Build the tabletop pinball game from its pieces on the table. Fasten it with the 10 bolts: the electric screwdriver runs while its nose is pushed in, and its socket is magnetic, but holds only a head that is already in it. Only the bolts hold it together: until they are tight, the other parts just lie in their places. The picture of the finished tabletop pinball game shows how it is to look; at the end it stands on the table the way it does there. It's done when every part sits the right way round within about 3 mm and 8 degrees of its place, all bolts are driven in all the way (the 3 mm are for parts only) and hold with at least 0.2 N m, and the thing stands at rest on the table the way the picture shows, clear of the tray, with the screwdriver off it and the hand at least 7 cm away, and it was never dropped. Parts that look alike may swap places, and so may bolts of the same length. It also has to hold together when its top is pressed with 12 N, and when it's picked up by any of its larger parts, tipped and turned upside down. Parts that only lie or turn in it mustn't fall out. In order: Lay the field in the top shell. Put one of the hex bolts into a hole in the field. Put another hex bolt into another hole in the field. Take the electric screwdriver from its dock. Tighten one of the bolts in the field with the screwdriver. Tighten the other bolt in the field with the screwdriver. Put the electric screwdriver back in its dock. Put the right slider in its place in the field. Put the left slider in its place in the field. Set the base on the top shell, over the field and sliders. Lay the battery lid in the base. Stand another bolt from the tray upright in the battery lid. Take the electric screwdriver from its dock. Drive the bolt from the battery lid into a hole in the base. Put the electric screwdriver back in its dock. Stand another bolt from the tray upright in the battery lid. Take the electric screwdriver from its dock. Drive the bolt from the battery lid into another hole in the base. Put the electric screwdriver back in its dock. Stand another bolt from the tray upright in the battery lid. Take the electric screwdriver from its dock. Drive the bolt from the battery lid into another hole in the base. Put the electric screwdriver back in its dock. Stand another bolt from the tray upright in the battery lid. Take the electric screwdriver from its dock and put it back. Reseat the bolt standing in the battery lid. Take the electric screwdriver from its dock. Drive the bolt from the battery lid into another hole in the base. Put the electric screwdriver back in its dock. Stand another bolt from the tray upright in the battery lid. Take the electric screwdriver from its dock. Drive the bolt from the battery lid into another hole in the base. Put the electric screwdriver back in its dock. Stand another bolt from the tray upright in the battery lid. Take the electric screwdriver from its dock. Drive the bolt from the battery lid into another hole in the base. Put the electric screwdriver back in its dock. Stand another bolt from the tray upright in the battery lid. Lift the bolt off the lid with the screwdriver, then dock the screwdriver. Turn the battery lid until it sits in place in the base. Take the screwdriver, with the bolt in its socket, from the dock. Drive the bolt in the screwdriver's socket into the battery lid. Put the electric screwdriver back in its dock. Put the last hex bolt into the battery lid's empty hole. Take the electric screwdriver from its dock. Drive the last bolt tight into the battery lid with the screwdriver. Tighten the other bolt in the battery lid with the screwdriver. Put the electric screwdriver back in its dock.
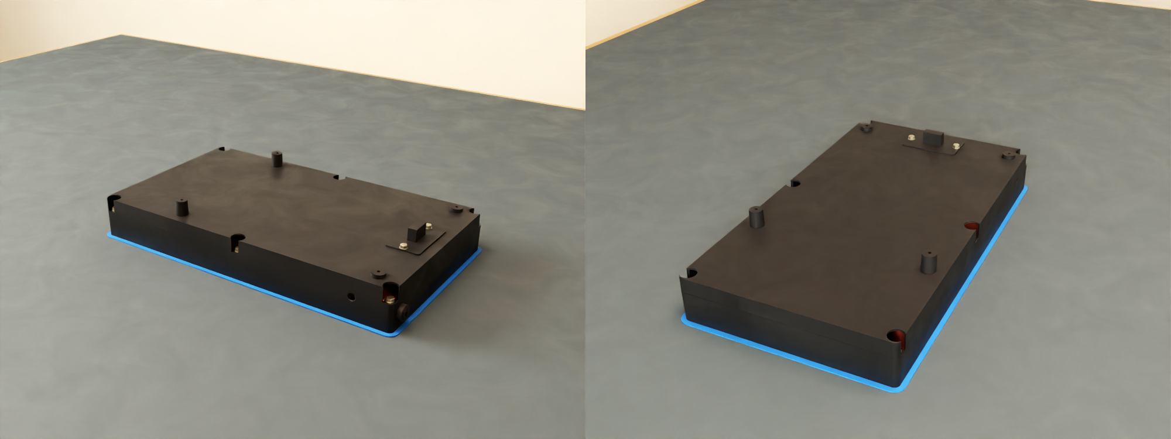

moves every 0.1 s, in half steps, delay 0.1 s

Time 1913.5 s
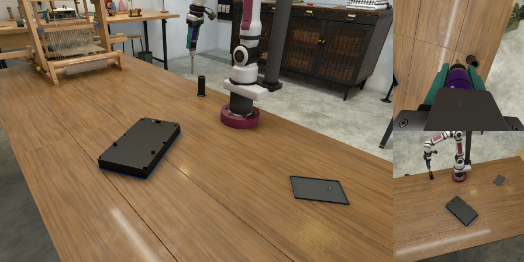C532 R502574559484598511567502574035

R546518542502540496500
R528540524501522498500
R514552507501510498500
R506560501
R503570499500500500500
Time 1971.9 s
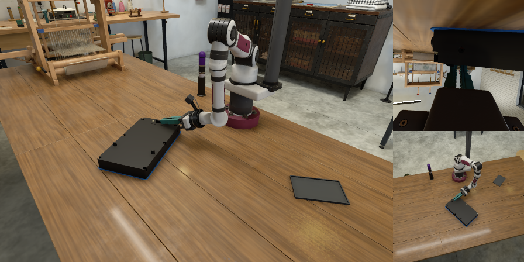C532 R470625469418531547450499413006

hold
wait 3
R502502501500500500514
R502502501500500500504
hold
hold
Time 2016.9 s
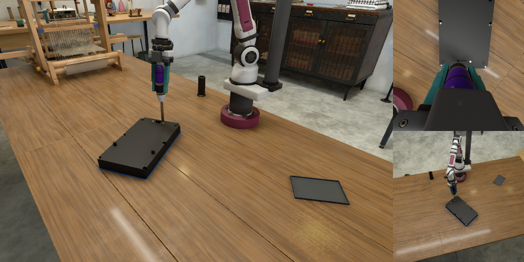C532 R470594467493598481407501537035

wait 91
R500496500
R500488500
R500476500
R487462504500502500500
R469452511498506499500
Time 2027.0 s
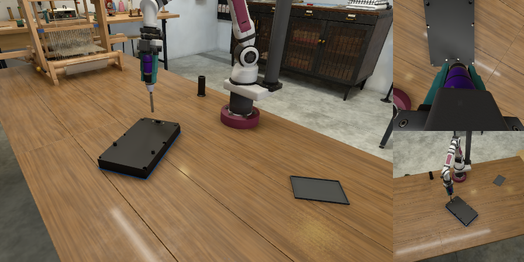C532 R460586471492598481410501544035

hold
hold
hold
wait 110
R502502501
R502508501
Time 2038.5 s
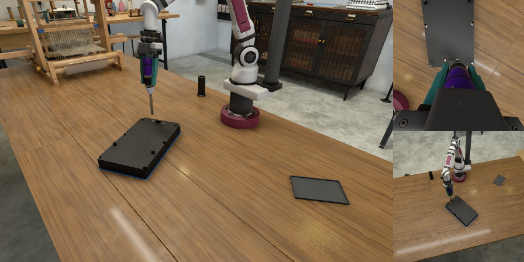C532 R460588471492598481410501545035

R500510500
R500508500
R501508498
R500508500
R498508499
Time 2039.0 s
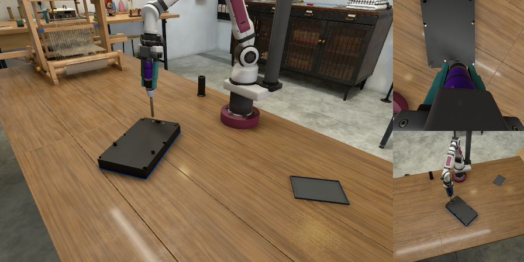C532 R460591471492598481410501545035

R498508499
R501508498
R503508499
R502510501
R502508501
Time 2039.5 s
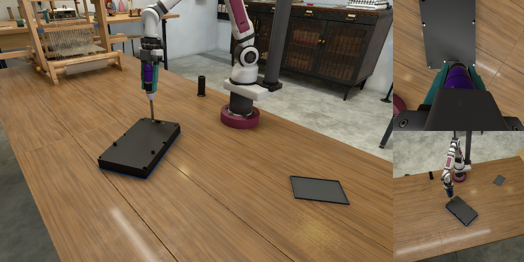C532 R460594471492598481410501545035

R499508502
R499508502
R499508502
R497510501
R498506499
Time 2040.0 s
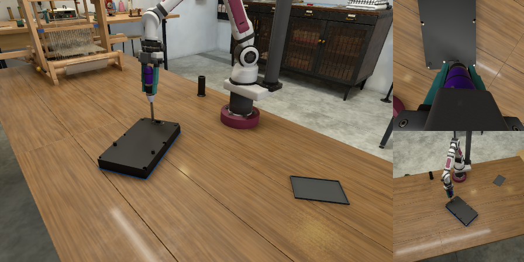C532 R460596471492598481411501545035

R499504497
R501506498
R501506498
R503506499
hold
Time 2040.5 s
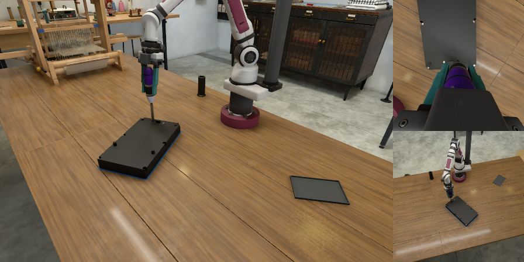C532 R460597471492598482411501545035

R502506501
R499508502
hold
R498508499
hold
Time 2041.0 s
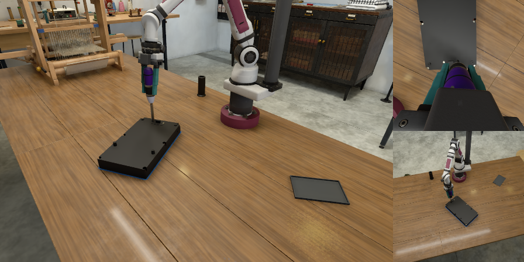C532 R460597471492598481411501545035

R499508497
hold
R500508500
hold
hold
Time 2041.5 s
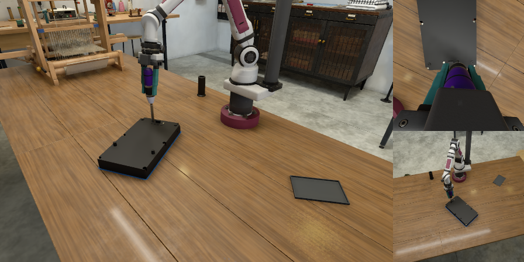C532 R459598471492598481410501545035

hold
hold
R500508500
hold
hold
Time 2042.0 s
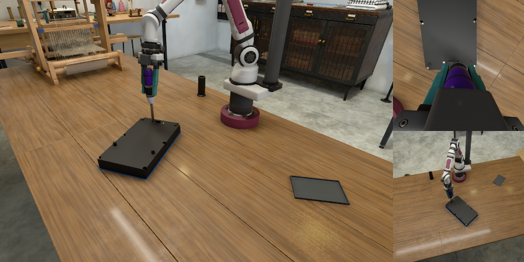C532 R459598471492598481410501544035

hold
hold
R500510500
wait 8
R501510498
hold
R500504496
R500486496
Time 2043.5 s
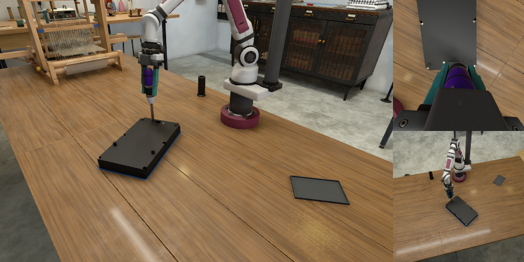C532 R459598471492598481411501545035

R502470496
R501476498
hold
hold
hold
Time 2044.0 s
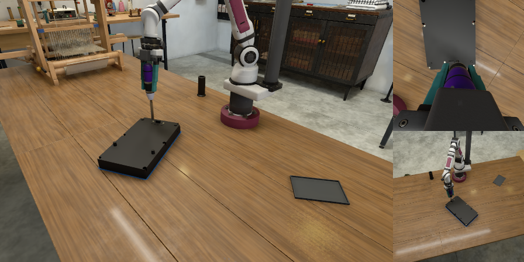C532 R460594470492598481410501545035

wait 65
R500496500
R500486504500502500500
R498472513500506500500
R500474538500520500500
R507482569500536500500
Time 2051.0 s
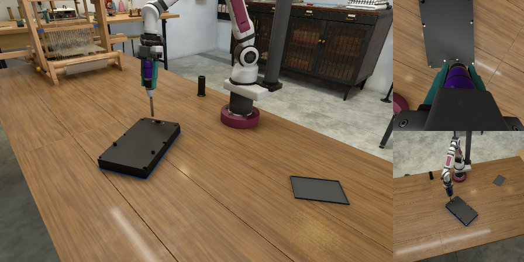C532 R459590473491598481412501548035

R512486590500546500500
R515484598500552500500
R520484598503554499500
R525484596504554497500
R530484594503554499500
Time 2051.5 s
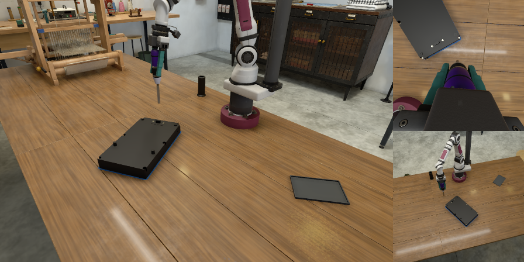C532 R464586497483598486443502582035

R536484593503554499500
R542482593501554498500
R546480595501554498500
R546480591504554497500
R546482586504556497500
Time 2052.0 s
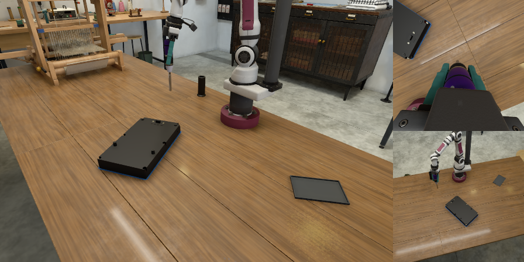C532 R475581523478598496489502599035

R550482586501556498500
R554480588501556498500
R555478586503556499500
R557476581504556497500
R562478581502558496500
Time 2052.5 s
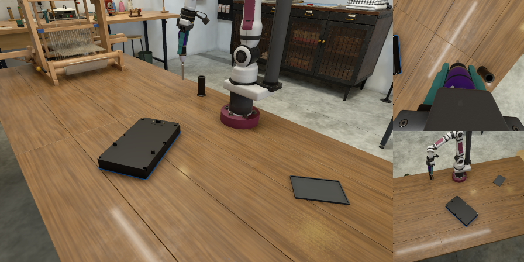C532 R490576546479598507540502591035

R566480581501558498500
R572484575503558499500
R574488565504558497500
R560506549502546496500
R539528534501530498500
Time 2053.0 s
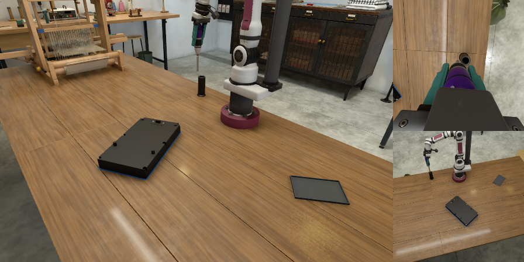C532 R509572564486598516581502559035

R520546517501516498500
R509556505
R505568498
R505578496
R503574495
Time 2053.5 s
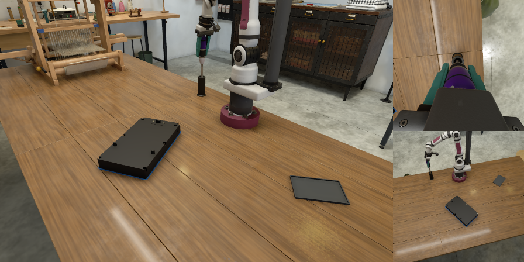C532 R513588567489598518587501550035

R502562496
R501548498
R500536500
R500520500
R500506500
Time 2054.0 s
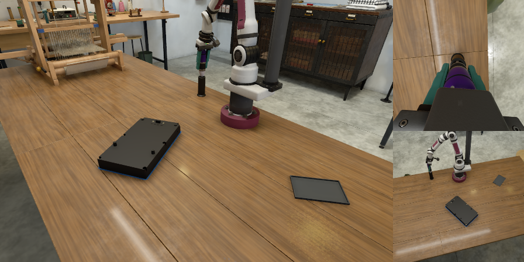C532 R513603567489598518587501550035

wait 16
R500500500
R498504504
R497508505
R497510505
R501510503
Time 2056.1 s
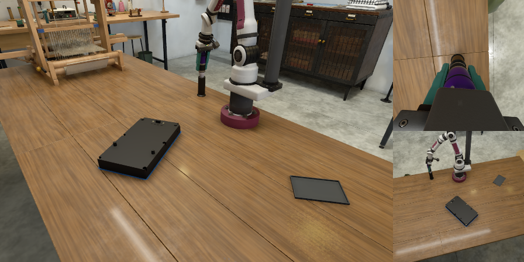C532 R513604568489598518587501550035

R501504503
R499502502
hold
hold
hold
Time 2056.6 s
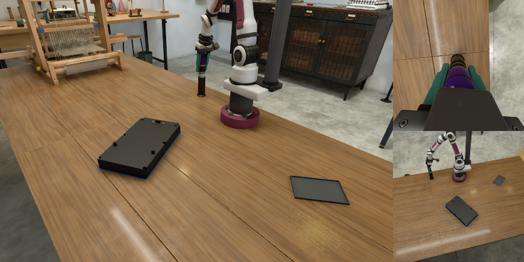C532 R513606568489598517587501550035

hold
R498502504502500501517
hold
hold
hold
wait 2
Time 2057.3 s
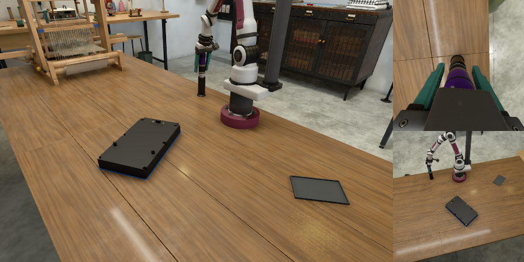C532 R513606568489598518587501550052

hold
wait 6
R503494495
R506484488
R514468478
R523450464
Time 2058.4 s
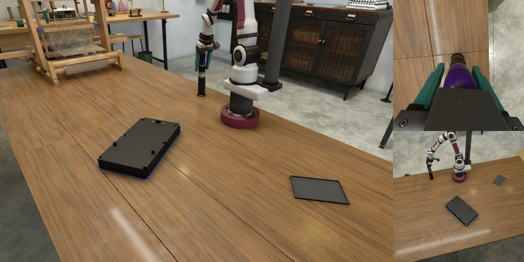C532 R514603566489598518587501550052

R526438457
R524430458
R517432466
R508446484
R502466496
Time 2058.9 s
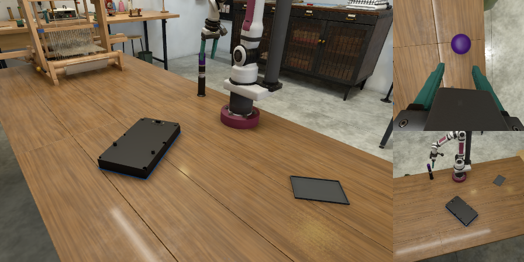C532 R520586556488598519587501550052

R500484500
hold
hold
hold
hold
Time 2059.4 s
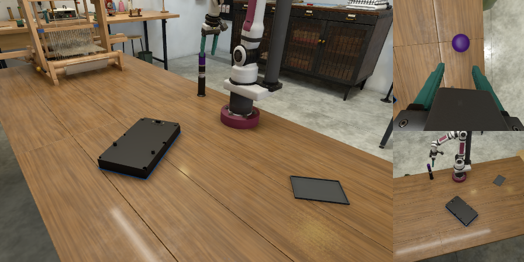C532 R520583556489598518587501550052

hold
hold
hold
hold
hold
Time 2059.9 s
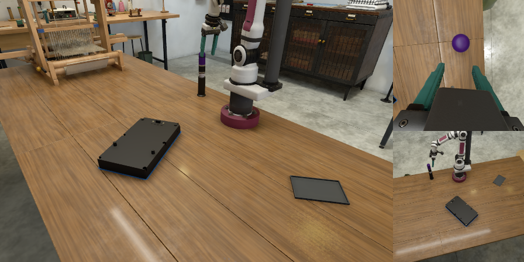C532 R520583556489598518587501550052

done
